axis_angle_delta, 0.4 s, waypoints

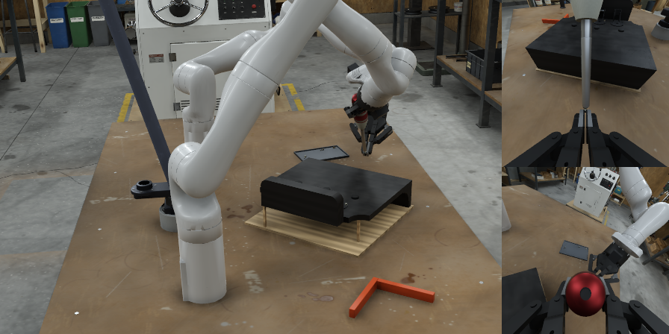R 492 129 237, -7 84 -54, 90 28 33, 37. L 536 230 85, -32 -69 -65, -91 42 0, 2. Camera 100 -1606 814, 5 92 -38, 100 -7 -4

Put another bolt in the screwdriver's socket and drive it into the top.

right position: 0.0 0.0 0.1; rotation: 0.96 -0.25 -0.16 0.1; gripper: 2.7
left position: -0.3 0.2 0.2; rotation: -0.16 -0.41 0.90 1.6; gripper: 0.1
